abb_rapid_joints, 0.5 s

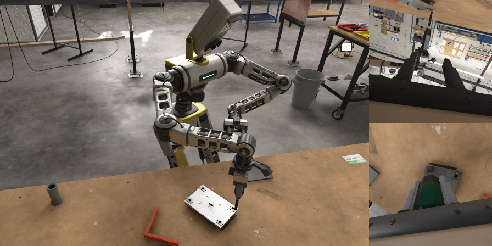R joints 82 38 -79 68 82 -92 -2, 560 -261 152, 3 2 -100, 53 -85 0, 35. L joints 74 30 -123 131 -40 -66 -72, 362 -43 160, 70 -70 -12, 71 71 0, 50. Torso joints 379. Base. Camera 944 -883 925, -62 55 -57, 65 76 2
T_ROB_R: MoveAbsJ [82.3,37.8,-78.7,68.5,81.9,-92.1,-2.1], vmax, fine, tool0;
T_ROB_R: g_MoveTo 34.6;
T_ROB_L: MoveAbsJ [74.4,30.2,-122.9,131.3,-40.0,-66.2,-72.3], vmax, fine, tool0;
T_ROB_L: g_MoveTo 50.2;
Set_torso [378.9];
Set_base [0.0,0.0,0.0];

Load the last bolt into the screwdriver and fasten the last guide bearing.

T_ROB_R: MoveAbsJ [81.9,37.8,-78.8,68.3,81.8,-91.7,-2.1], vmax, fine, tool0;
T_ROB_R: g_MoveTo 24.9;
T_ROB_L: MoveAbsJ [74.4,30.1,-122.9,131.2,-39.9,-66.1,-72.3], vmax, fine, tool0;
